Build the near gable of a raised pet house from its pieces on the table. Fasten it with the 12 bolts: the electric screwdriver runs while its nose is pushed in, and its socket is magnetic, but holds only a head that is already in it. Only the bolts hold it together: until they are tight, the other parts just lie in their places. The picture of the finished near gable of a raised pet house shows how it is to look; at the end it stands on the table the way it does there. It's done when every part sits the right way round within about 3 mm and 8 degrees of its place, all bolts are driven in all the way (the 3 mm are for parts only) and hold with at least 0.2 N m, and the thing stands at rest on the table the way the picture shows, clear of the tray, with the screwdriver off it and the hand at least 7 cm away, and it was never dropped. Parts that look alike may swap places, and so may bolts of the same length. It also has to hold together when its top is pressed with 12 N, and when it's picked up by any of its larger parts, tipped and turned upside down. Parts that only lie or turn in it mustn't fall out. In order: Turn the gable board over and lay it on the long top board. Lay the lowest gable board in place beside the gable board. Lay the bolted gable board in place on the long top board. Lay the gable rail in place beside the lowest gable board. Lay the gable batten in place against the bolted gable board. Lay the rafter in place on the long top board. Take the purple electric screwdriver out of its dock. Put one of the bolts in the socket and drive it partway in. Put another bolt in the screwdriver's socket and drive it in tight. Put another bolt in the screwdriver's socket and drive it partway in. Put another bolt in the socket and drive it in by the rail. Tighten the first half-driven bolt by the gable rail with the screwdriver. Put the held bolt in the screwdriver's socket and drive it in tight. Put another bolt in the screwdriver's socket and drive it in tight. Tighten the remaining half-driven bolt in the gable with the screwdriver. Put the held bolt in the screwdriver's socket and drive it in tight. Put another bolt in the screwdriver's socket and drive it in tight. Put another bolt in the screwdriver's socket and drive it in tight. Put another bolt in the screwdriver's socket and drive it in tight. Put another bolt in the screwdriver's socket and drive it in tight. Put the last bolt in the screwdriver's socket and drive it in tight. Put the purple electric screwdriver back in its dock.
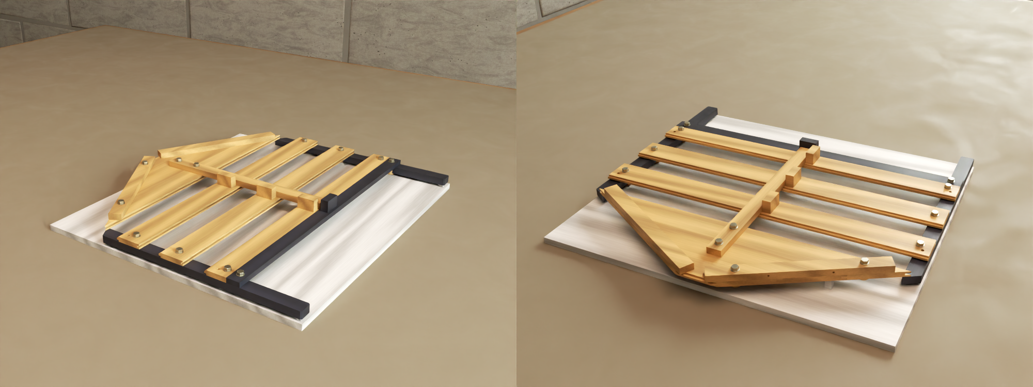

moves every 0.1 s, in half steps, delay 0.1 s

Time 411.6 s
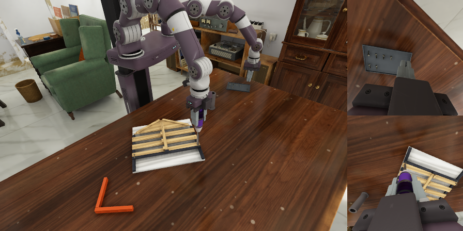C539 R520624394501600499426500433035e486517431 L616652526500600502594500465002e567547539

hold
hold
hold
hold
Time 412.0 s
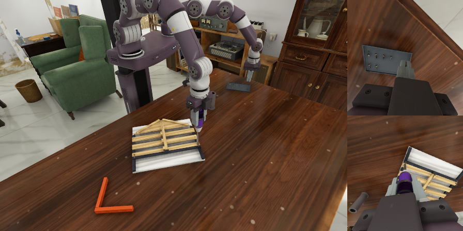C539 R520624394501600499426500433035e486517431 L616652526500600502594500465002e567547539

hold
hold
hold
R498496501
